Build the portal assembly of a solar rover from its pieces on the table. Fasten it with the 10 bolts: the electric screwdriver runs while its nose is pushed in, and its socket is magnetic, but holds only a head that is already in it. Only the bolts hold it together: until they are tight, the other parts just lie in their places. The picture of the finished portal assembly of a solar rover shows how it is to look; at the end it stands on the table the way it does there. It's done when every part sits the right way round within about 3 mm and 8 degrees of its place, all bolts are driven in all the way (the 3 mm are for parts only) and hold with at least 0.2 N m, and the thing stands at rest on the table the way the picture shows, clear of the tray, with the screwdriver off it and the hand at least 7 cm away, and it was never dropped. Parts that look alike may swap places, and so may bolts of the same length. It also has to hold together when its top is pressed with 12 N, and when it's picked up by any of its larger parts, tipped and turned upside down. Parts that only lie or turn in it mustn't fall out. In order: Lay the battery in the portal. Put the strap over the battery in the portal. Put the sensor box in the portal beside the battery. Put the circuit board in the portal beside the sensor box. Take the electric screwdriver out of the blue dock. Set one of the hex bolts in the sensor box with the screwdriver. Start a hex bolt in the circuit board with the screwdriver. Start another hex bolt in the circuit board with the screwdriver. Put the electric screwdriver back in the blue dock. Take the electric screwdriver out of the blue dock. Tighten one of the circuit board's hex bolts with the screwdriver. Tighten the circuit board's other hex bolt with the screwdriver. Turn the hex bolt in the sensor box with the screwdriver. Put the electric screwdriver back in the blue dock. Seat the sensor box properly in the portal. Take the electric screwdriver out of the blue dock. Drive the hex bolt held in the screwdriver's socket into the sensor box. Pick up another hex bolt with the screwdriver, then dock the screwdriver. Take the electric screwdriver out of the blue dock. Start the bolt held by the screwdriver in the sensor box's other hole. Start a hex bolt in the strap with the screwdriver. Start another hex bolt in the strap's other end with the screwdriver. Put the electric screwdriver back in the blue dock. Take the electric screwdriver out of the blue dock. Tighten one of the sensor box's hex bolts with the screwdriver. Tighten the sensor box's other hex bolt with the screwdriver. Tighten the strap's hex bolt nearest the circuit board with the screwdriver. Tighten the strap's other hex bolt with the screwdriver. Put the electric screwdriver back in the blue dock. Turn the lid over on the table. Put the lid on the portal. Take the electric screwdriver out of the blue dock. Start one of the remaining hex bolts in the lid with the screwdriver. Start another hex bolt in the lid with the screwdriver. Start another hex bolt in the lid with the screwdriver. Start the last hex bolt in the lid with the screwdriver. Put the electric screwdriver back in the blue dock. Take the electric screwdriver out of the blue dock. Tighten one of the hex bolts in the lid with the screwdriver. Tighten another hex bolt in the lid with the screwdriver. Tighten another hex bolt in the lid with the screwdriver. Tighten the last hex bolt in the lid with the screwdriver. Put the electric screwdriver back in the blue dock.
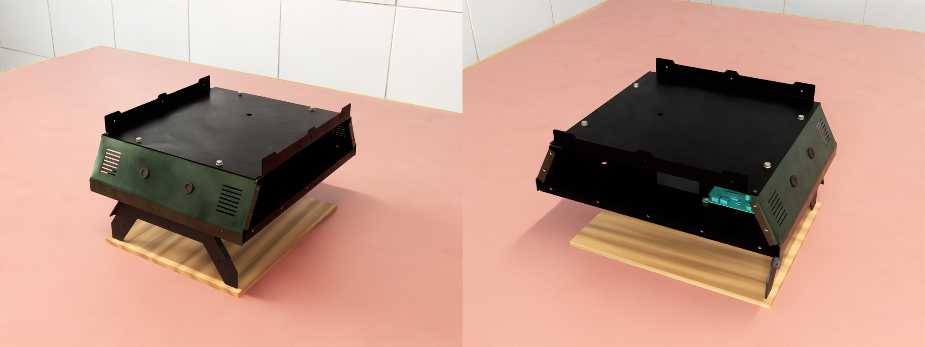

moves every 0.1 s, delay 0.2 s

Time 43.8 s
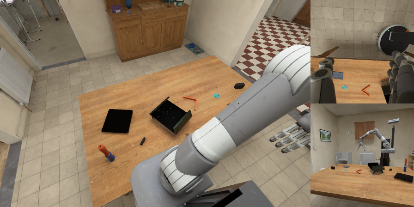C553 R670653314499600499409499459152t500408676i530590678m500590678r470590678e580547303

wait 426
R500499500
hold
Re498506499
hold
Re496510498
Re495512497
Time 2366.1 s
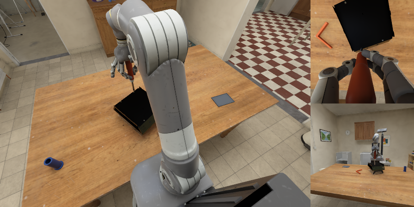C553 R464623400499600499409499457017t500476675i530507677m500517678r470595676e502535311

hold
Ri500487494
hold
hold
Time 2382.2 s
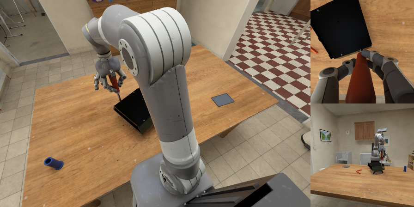C553 R445628379499600499409499457017t500476675i530506677m500517677r470595676e501531302

hold
hold
R501503499
hold
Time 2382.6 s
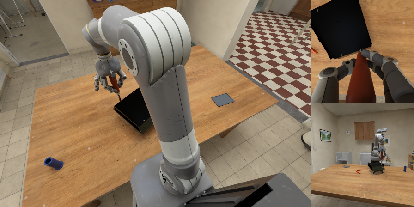C553 R445629379499600499409499457017t500476675i530506677m500517677r470595676e501531302

R500504500
hold
R500504500
R500505500
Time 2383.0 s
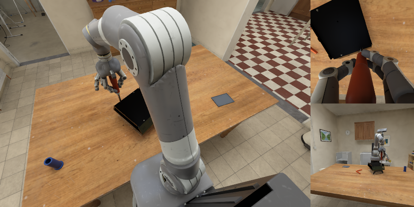C553 R445629379499600500410499457017t500476675i530506677m500517677r470595676e501531302

hold
hold
hold
hold
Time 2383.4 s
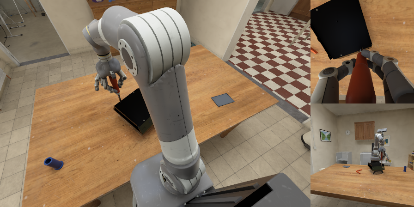C553 R445629379499600499410499457017t500476675i530506677m500517677r470595676e501532302

hold
R500503499
hold
hold
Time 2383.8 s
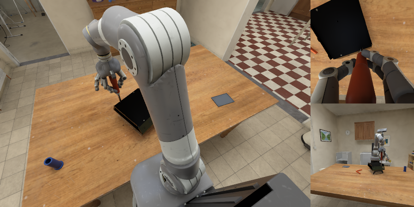C553 R445629379499600499410499457017t500476675i530506677m500517677r470595676e501532302

hold
hold
hold
hold
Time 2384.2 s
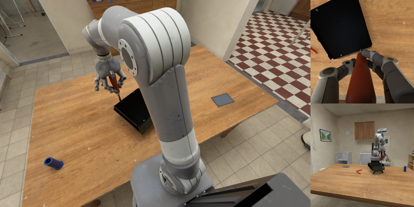C553 R445629379499600500410499457017t500476675i530506677m500517677r470595676e501531302

hold
R500504499
hold
hold
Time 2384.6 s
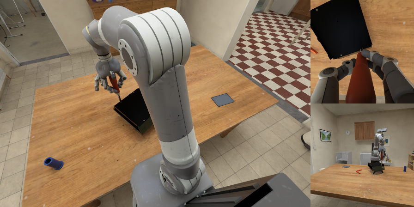C553 R445629379499600500410499457017t500476675i530506677m500517677r470595676e501531302

Ri500490495
hold
Ri500489494
hold
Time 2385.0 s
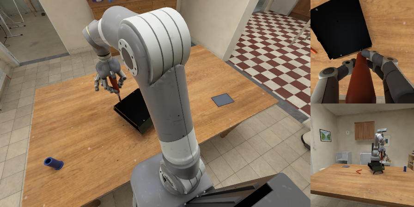C553 R445630379499600500410499457017t500476675i530506677m500517677r470595676e501531302

hold
hold
hold
R500503500499500500500
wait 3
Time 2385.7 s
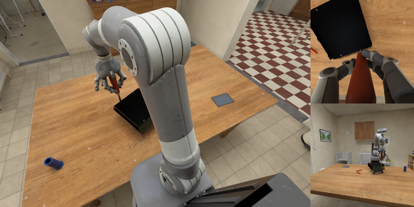C553 R445629379499600499410499457017t500476675i530506677m500517677r470595676e501532302

R500503499
hold
hold
hold
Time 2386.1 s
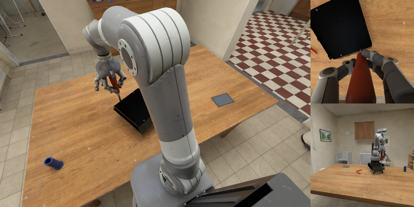C553 R445629379499600499410499457017t500476675i530506677m500517677r470595676e501532302

hold
hold
hold
Ri500489495
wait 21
Rt500525489
hold
R500500499
R500497499
R500495499
R500492499
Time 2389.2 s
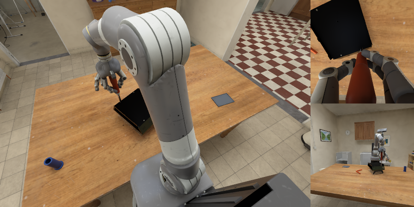C553 R445629379499600499409499457017t500476675i530506677m500517677r470595676e501531302

R500485499
R501481500
R501479501
R501478501
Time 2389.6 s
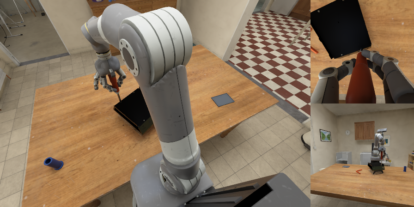C553 R445626378499600499410499457017t500476675i530506677m500517677r470595676e502531301

R500481501
R499487500
R499494500
hold
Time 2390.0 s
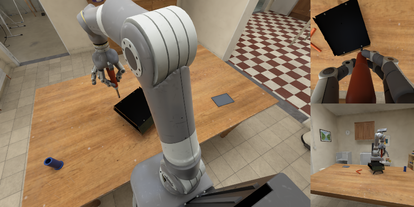C553 R445617379499600499410498457017t500476675i530506677m500517677r470595676e503530300

hold
hold
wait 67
R500497500
R499492498
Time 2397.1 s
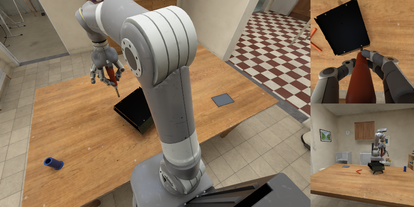C553 R445616379499600499409498457017t500476675i530506677m500517677r470595676e503530300

R496488493
R486493483
R477501474
R471506469
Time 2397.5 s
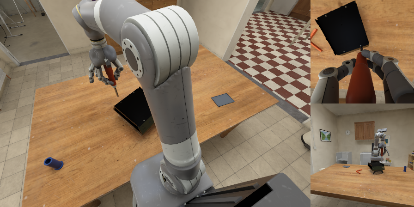C553 R443613377499600499409498458017t500476675i530506677m500517677r470595676e503530299

R468506466
R466506464
R465506464e489501491
R466506465
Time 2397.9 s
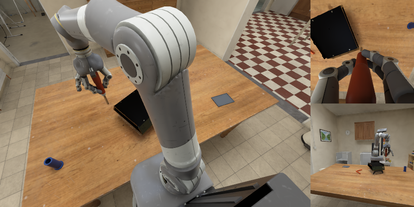C553 R430615362499600499409499458017t500476675i530506677m500517677r470595676e502530296

R467505465
R468506465
R467506463
R467506463
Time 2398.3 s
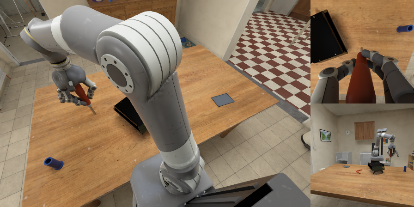C553 R415619347499600499409499458017t500476675i530506677m500517677r470595676e496530293

R467506464
R467506465
R466506465
R466506464
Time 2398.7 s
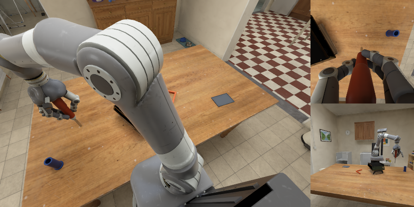C553 R399622330499600499409499458017t500476675i530506677m500517677r470595676e490532291

R466506464
R467506464
R467505464
R468504464
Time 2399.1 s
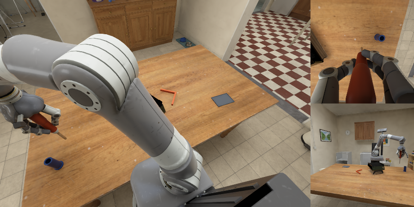C553 R384625314499600499409499458017t500476675i530506677m500517677r470595676e480537290

R471504465
R476508472
R482511480
R490512490
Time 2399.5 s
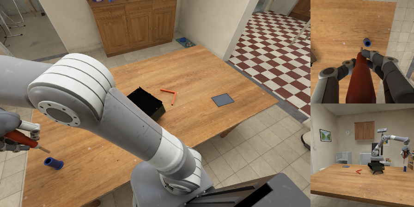C553 R370628299499600499409499458017t500476675i530506677m500517677r470595676e469543287

R497511497
R500506500
hold
hold
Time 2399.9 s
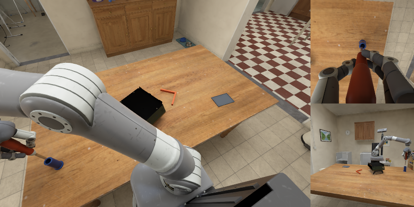C553 R366634295499600499409499458017t500476675i530506677m500517677r470595676e464547286

hold
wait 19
R501500500
R500506498
R499513496
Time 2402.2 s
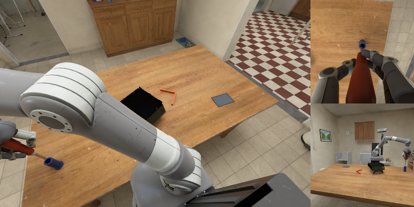C553 R366634295499600499409498458017t500476675i530506677m500517677r470595676e464546286

R498520496
R498524498e493505496
R499528499
R500529499
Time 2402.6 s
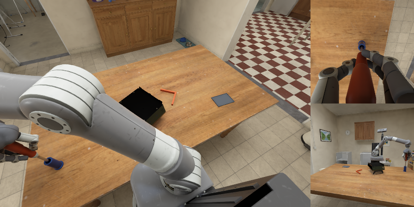C553 R366640294499600499410499457017t500476675i530506677m500517677r470595676e463548286

R500528500
R500526501
R500519500
R501512500
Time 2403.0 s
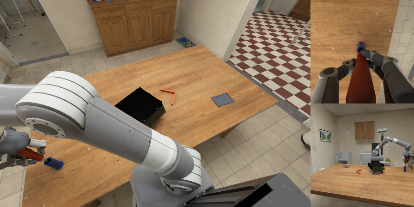C553 R365653293499600499409499458017t500476675i530506677m500517677r470595676e459551285

R502508500
R502508500t500519492i500492496m500480491
R501505500t500507498i500497499m500493498
Rt500499500i500501500m500501500
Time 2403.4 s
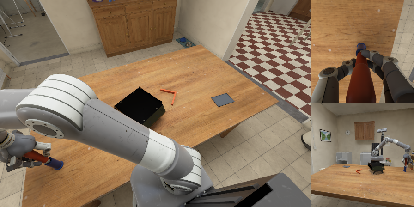C553 R365660293499600499409499458017t500476675i530506677m500517677r470595676e457553286

Rt500498500i500502500m500502500
Rt500497500i500504500m500503500
Rt500497500i500505500m500504500
Rt500487500i500519500m500514500r500515492
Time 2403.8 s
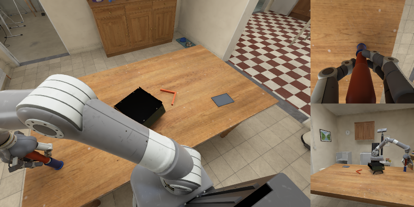C553 R365661293499600499410499457022t500474675i530507677m500519678r470595676e457553286

Rt500479500i500530500m500519500r500517491
Rt500485500i500530500r500519488
Rt500494500i500516501r500516489
Rt500502500i500505501r500512491
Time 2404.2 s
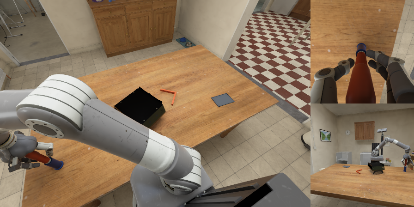C553 R365661293499600499410498457045t500462676i530524677m500531678r470606670e457553286

Rr500507494
Rt500502500i500499500r500503497
hold
Rr500505496
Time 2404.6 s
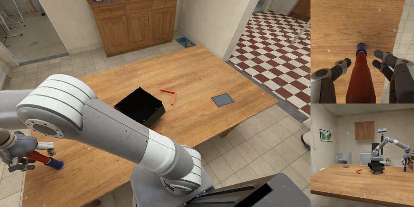C553 R365661293499600499409498458059t500457676i530540678m500539678r470622659e457553286

hold
Rr500503497
hold
hold
